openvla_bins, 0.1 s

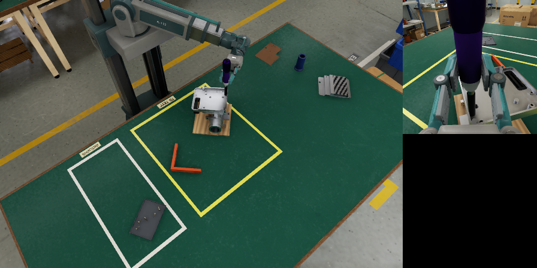R 107 -238 1295, -36 79 -50, -93 -28 23, 29. Base. Camera 1185, -5 -55 -84

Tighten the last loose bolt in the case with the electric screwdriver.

128 129 129 128 128 128 0 128 128 128
